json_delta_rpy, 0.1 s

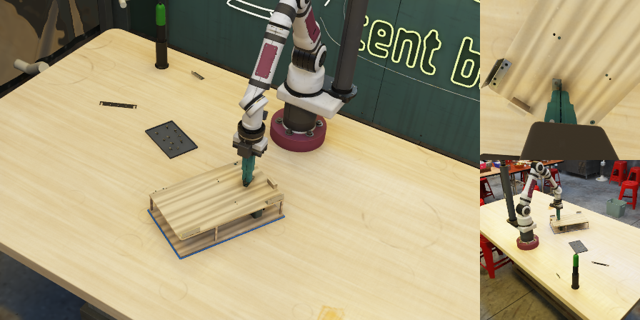R 338 16 91, 0 0 -100, 6 -100 0, 0. Camera 1498 624 1301, -66 -36 -66, -52 85 5

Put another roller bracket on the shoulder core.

{"arm": {"position": {"x": -3.3, "y": -3.0, "z": 4.8}, "rotation": {"roll": 0.1, "pitch": -0.7, "yaw": -1.2}}}
